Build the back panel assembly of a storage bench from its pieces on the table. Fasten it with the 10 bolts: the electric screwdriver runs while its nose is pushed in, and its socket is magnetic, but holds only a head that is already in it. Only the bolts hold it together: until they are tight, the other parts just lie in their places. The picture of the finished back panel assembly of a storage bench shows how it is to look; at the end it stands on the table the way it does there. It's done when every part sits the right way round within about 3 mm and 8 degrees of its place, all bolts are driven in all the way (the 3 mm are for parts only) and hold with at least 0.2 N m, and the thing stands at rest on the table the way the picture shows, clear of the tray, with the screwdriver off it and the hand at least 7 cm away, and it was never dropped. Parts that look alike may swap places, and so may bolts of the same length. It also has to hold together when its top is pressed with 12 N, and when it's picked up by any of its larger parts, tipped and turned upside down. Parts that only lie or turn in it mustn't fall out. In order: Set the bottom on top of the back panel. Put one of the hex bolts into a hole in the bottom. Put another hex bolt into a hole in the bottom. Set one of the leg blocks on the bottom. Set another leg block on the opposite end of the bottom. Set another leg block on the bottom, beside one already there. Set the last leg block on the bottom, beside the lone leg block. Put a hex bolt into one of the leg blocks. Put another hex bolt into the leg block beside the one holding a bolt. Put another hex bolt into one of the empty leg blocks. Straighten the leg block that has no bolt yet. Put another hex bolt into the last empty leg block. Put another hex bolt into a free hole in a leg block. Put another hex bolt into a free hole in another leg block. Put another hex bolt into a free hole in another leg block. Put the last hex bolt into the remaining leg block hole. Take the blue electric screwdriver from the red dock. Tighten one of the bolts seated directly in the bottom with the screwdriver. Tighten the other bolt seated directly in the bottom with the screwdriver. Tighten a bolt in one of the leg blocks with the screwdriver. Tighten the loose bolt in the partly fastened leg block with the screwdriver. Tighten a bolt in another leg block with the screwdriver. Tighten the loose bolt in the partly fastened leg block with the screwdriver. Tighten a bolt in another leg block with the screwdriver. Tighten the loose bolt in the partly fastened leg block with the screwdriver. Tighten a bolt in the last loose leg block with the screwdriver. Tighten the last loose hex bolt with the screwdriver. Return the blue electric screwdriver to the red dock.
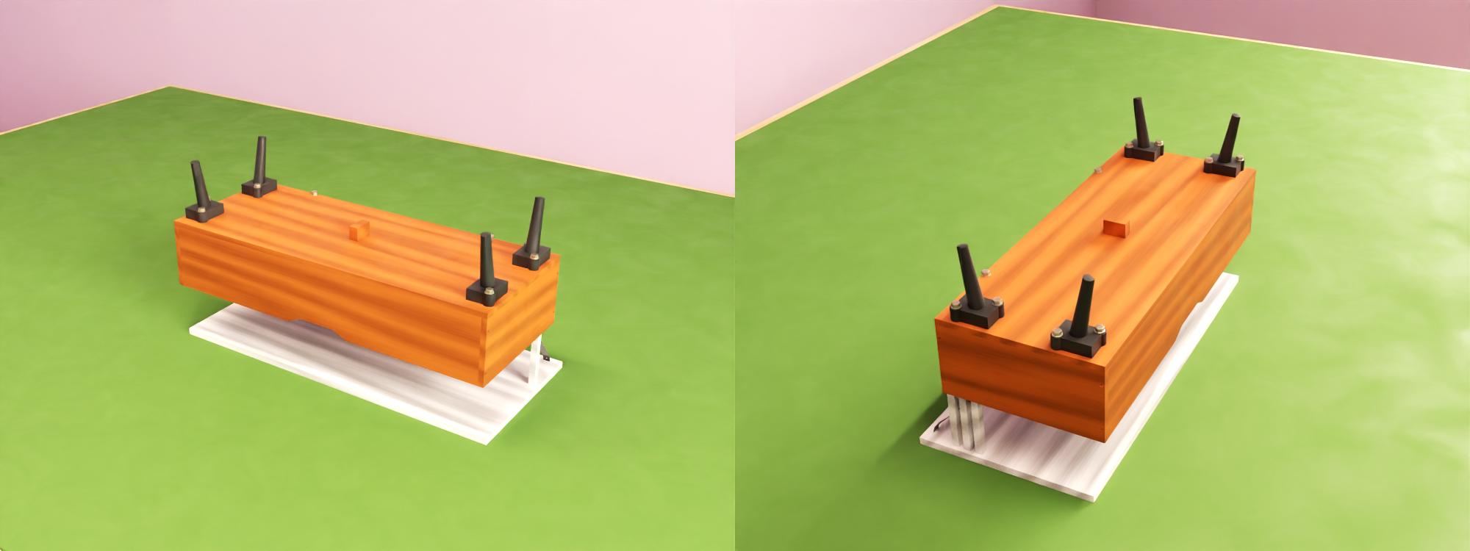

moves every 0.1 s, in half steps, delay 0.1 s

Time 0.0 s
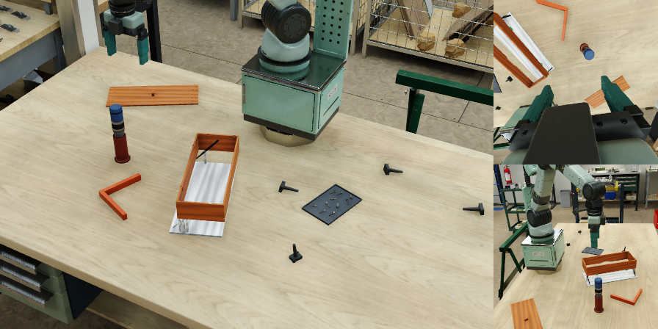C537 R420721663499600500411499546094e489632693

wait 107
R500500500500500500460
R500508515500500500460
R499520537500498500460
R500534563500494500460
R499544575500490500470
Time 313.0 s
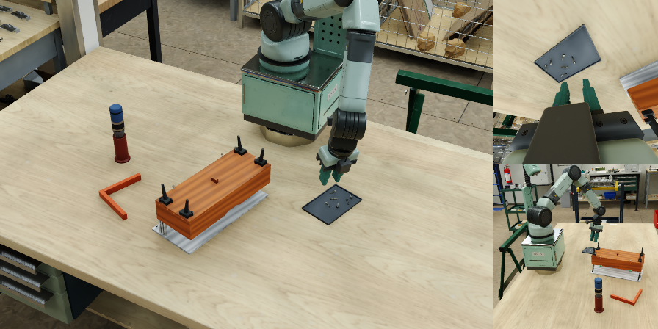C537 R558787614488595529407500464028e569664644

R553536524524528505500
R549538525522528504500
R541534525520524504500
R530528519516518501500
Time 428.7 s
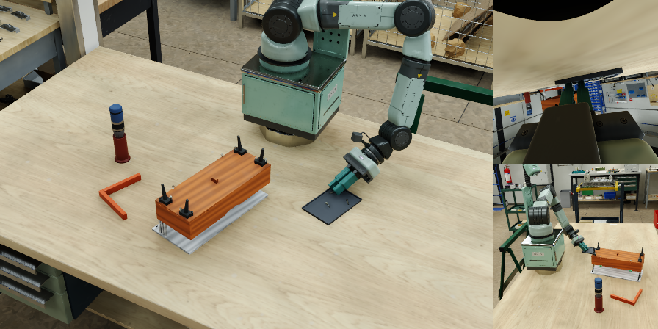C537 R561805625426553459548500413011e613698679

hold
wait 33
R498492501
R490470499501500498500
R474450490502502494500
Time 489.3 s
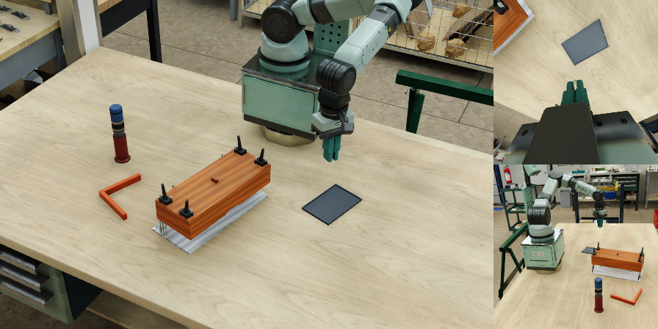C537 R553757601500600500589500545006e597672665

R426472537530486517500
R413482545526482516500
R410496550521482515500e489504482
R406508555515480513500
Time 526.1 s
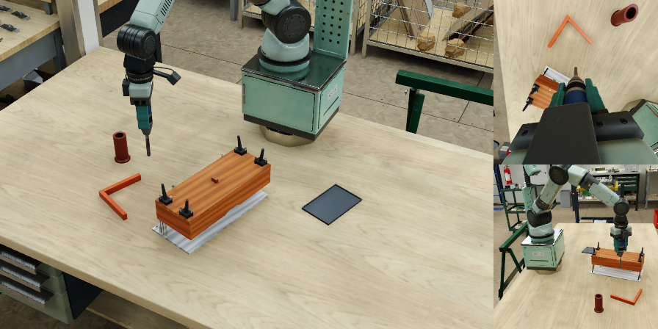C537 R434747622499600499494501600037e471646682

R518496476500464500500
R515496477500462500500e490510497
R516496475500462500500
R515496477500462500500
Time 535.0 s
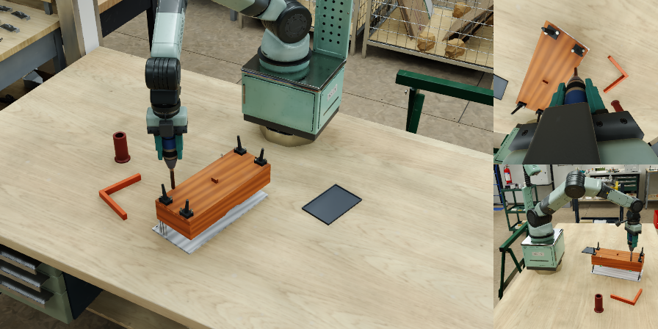C537 R453753594500600499400500496037e463662669

R499508502
R499508502
hold
hold
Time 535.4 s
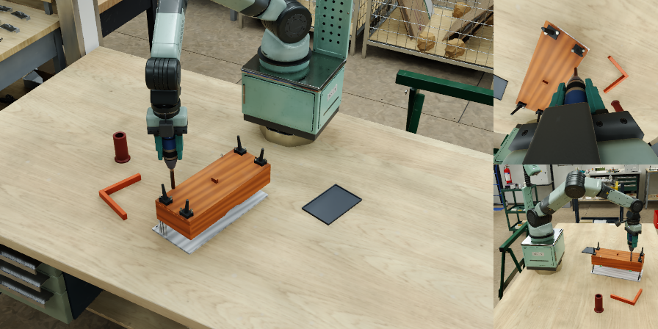C537 R453753594500600499400500496037e463662669

R499508504
hold
R499508502
R501508502
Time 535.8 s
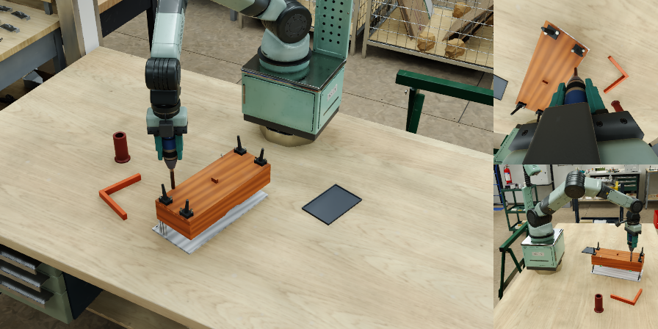C537 R453753594501600498400500496037e463662669

hold
hold
hold
hold
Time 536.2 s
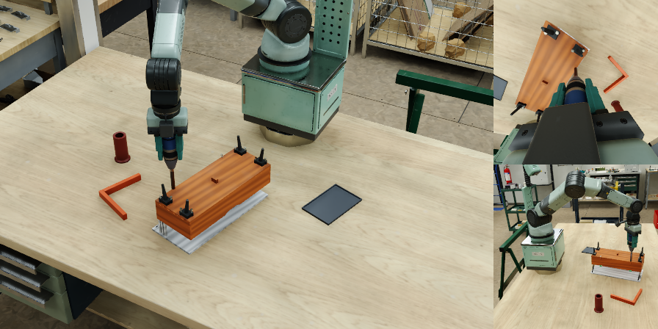C537 R453754594500600499400500496037e463662669

hold
hold
hold
hold
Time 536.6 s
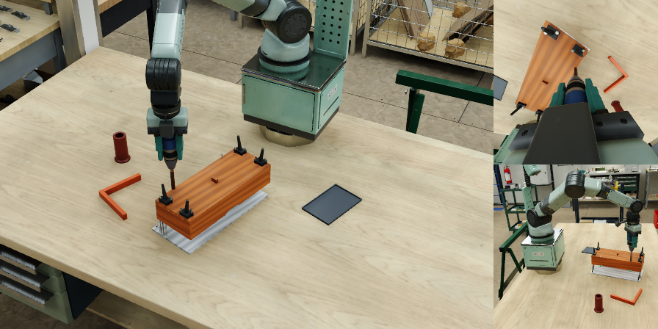C537 R453754594500600499400500496037e463662669

hold
hold
R499508502502500499500
hold
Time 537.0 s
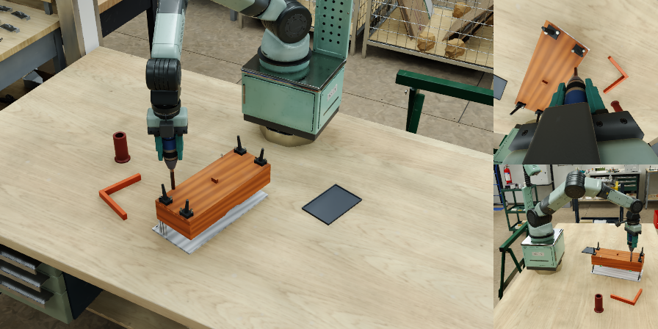C537 R453754594500600499400500495037e463662669

hold
R501506504
hold
hold
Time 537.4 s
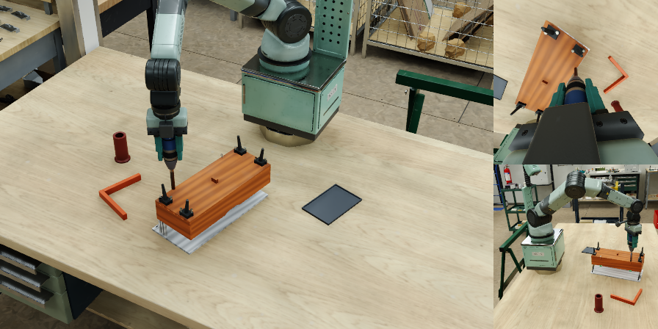C537 R453754594500600499400500496037e463663669

hold
hold
hold
hold
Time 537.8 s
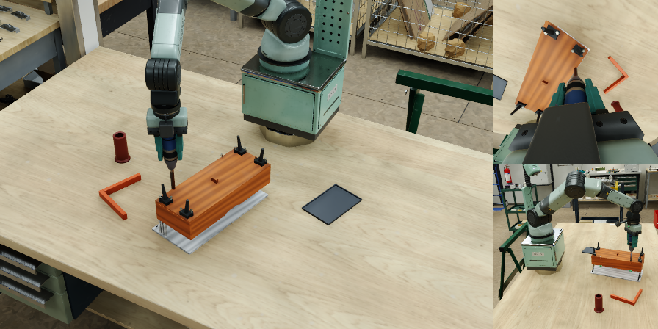C537 R453754594500600499400500496037e463662669

hold
hold
hold
hold
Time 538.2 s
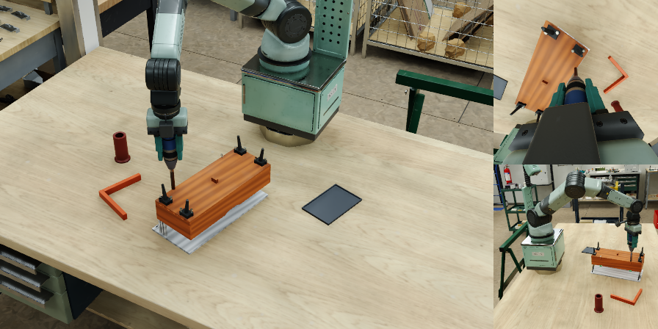C537 R453754594500600499400500496037e463662669

R501502502500500500500
R503498503499500504500
R510496507493500508500
R516498511489500516500
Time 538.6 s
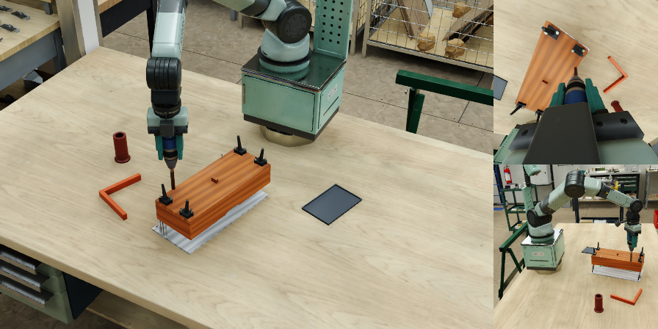C537 R453753594499600498400499496037e464661669

R521500515485500523500
R524502518484500525500
R526504518484500526500
R528506519484500526500
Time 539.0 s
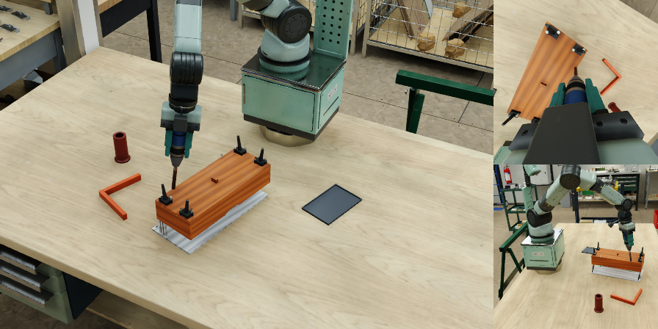C537 R457753597483598487402483497037e472651672

R526506516485500523500
R525504516488500519500
R520498510492500512500
R509490505496500505500
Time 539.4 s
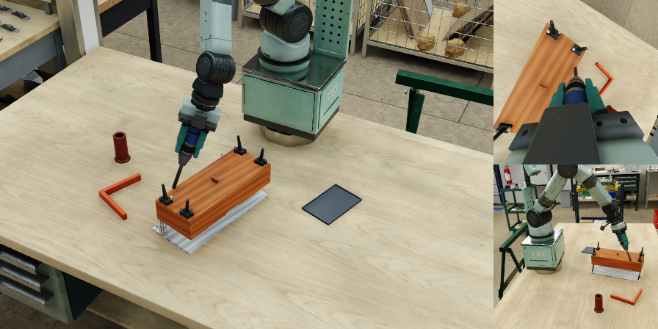C537 R463755601465590474407463500037e487641670

R501482502
R500476500
R501466502501500498500
R503456509504500495500
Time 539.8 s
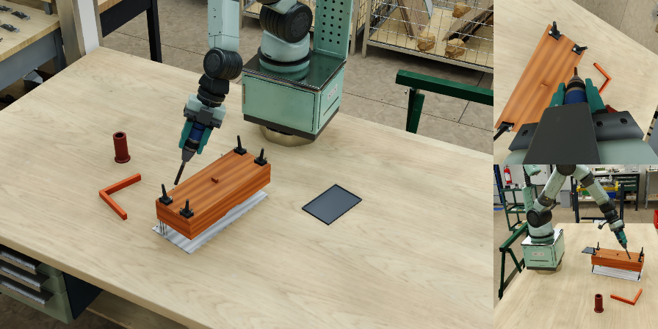C537 R464752601463589473408461500037e490639671

R515454525510500488500
R531458545514500481500
R543470559518498476500e492484554
R549482567521498473500
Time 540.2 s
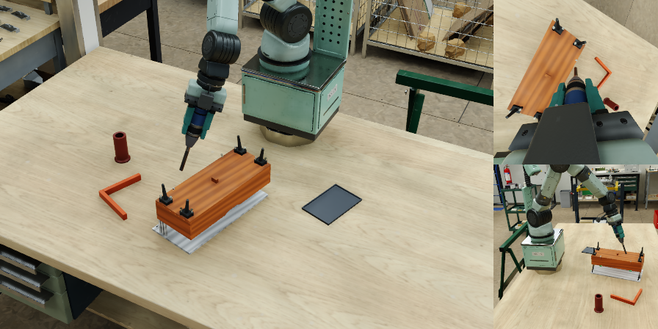C537 R467743607470593479405469498037e491634680

R549496567518500474500
R549502567518500474500
R543508559517502478500
R534510548514502481500
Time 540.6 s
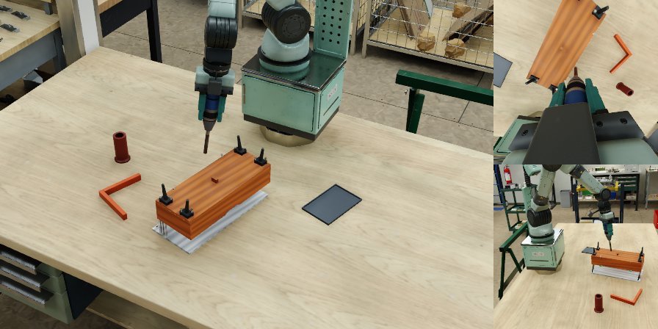C537 R478741621488599491401488495037e490632689

R523512534510502486500
R517512526507502490500
R511508514504500493500
hold
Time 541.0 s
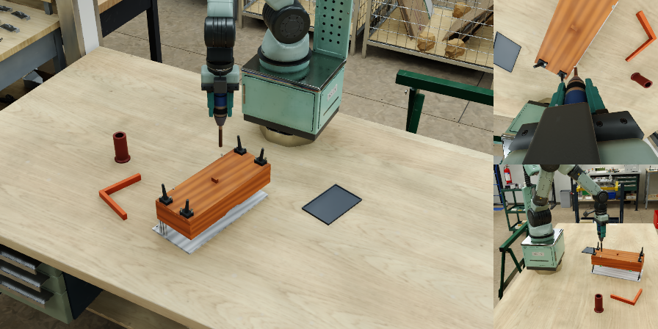C537 R483744629499600499400499496037e488632691

hold
hold
hold
hold
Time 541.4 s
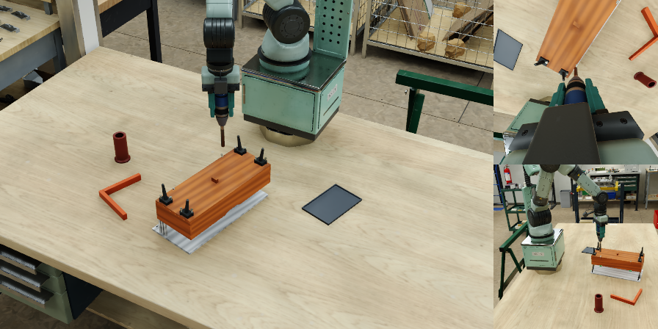C537 R484744629501600500400501495037e488633691

hold
hold
hold
hold
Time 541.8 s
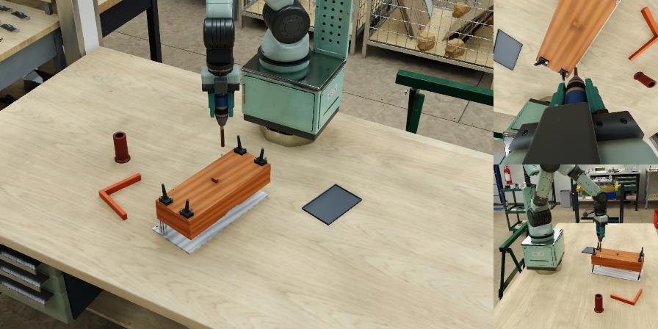C537 R484744629500600500400500495037e488633691

hold
hold
hold
hold
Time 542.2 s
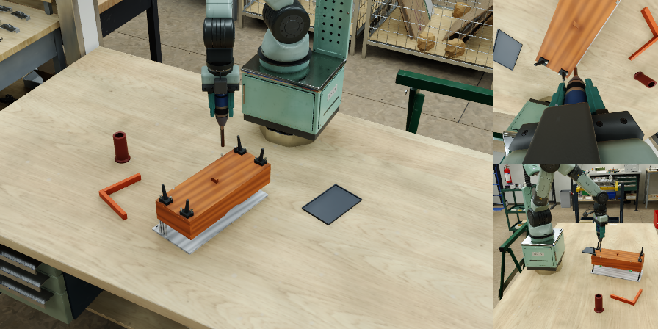C537 R484744629500600500400500495037e488633691

hold
hold
hold
hold
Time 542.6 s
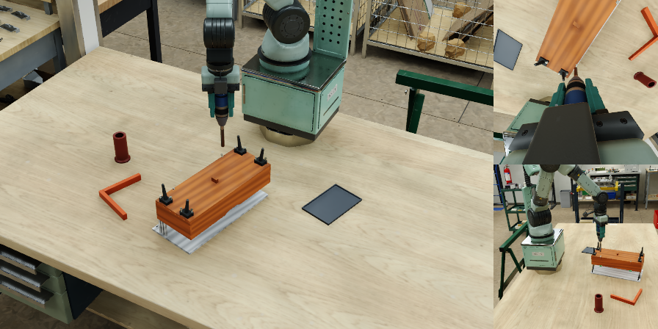C537 R484744629500600500400500495037e488633691

hold
R500502500
R498504501
R498506501
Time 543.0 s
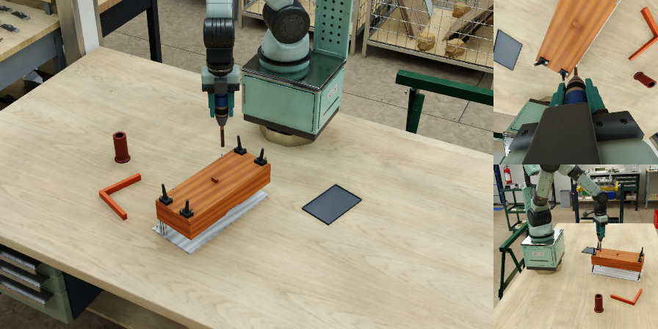C537 R484745629500600500400500495037e487633691

R498508499
R499508498
R498508499
R498508501
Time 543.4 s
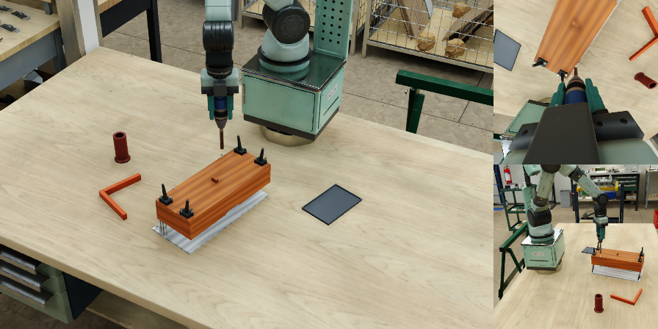C537 R483746629500600500400500495037e486634690

R498508501
R500508500
R500508500
R500508500
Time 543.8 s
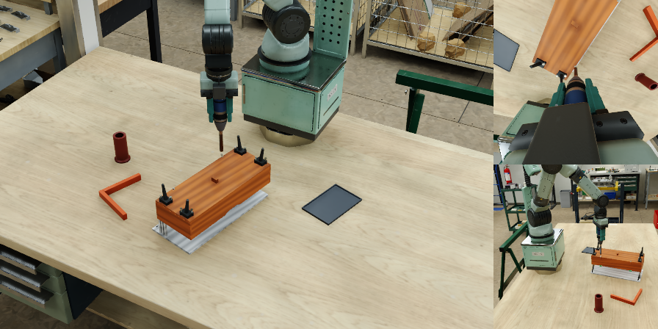C537 R483749629500600500400500495037e485635689

R500506500
R500506500e492506498
R500506500
R500504500
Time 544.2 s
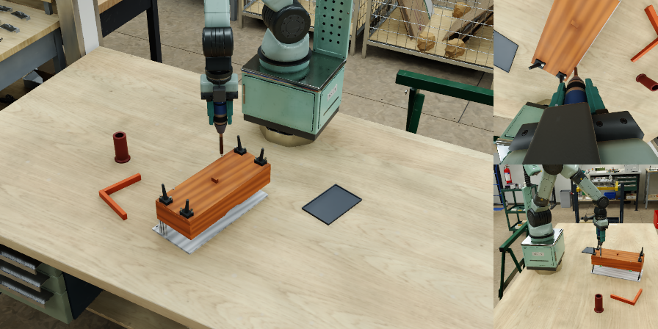C537 R483750629500600500400500495037e484636688

R501502498
R501504498
R500506500
R498508499
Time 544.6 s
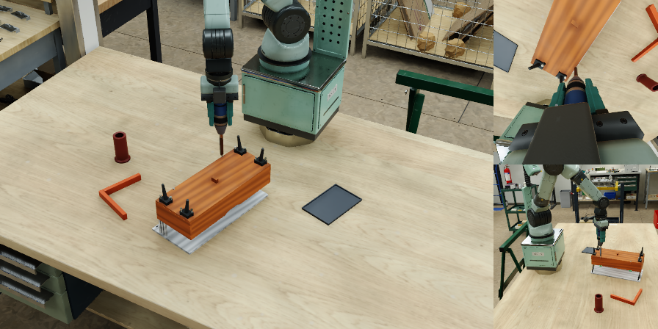C537 R483751629500600500400500495037e483636688

R498508499
R500508500
hold
hold
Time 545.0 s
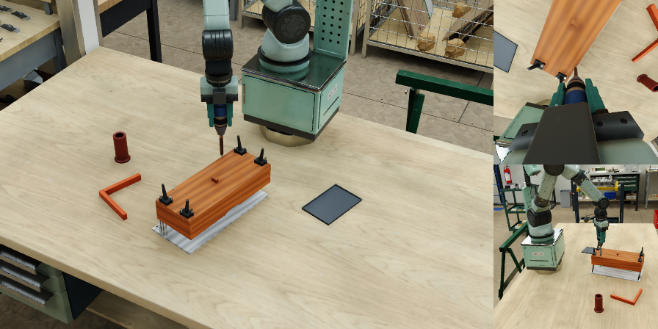C537 R483752629501600500400501495037e483636687

hold
hold
hold
hold
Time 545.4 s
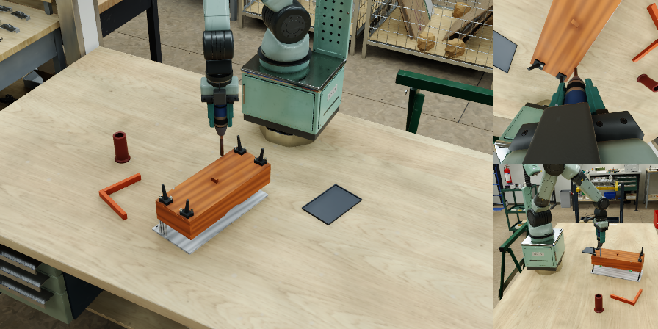C537 R483752629501600500400501495037e483636687

R500506500
hold
hold
R498504499
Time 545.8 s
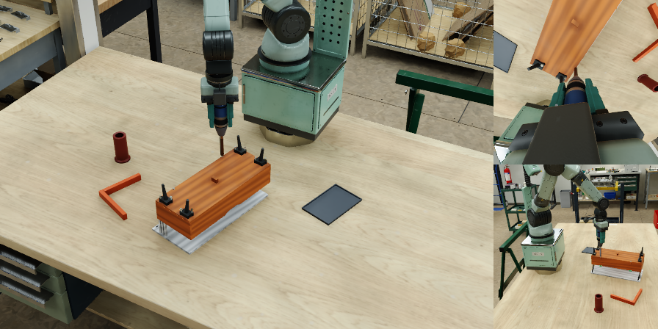C537 R483752629501600501400501495037e483637687

R496506501
hold
hold
hold
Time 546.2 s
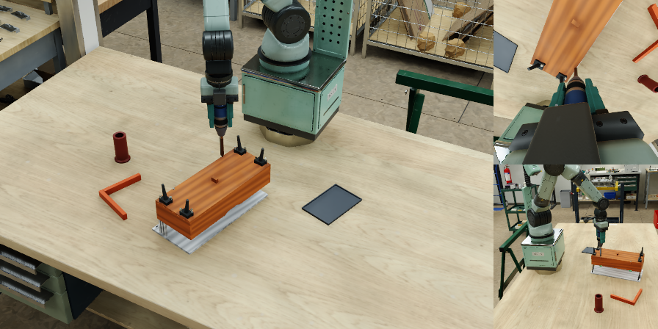C537 R483752629501600500400501495037e482637687

R498506499
R498508499
hold
hold
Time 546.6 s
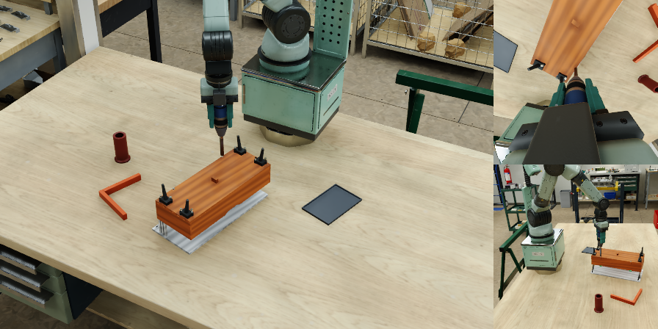C537 R483753629501600500400501495037e482637687

hold
R499508502
hold
hold
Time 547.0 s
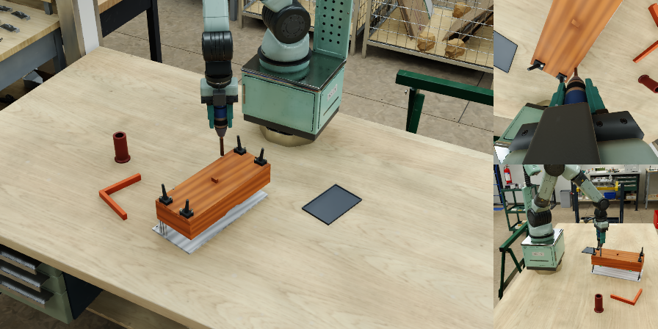C537 R483753629501600500400501495037e482637687

R498508499499500502500
hold
hold
R499508502
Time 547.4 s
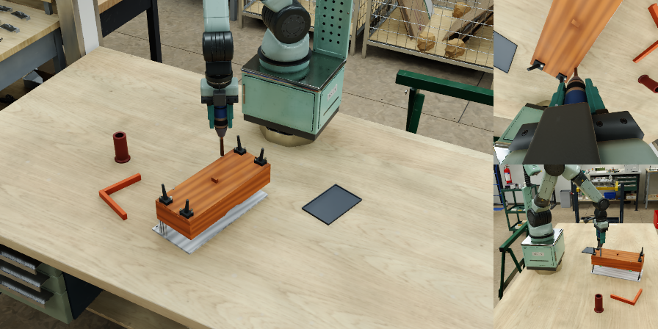C537 R483753629501600500400501495037e482637687

hold
hold
R498508499
hold
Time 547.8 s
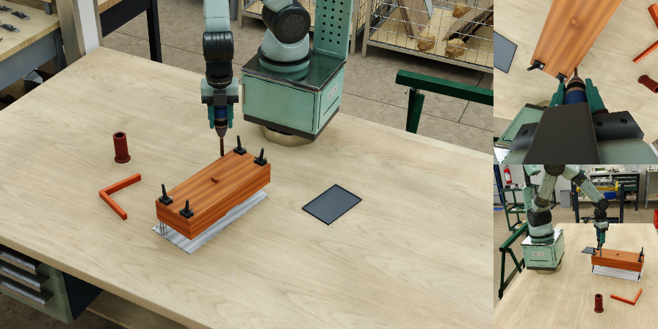C537 R483753629501600500400501495037e483637687

hold
R498508501
hold
R498510501
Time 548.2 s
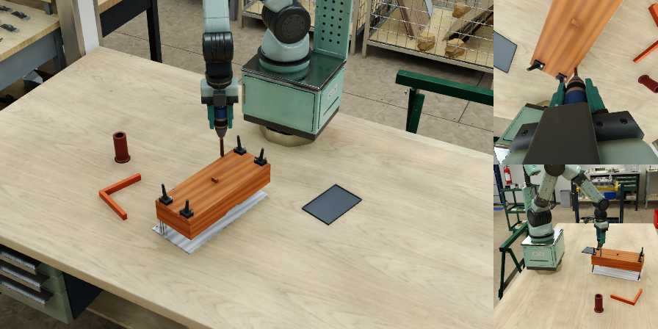C537 R483753629501600500400501495037e482637687

hold
R500498500500500500500
hold
hold
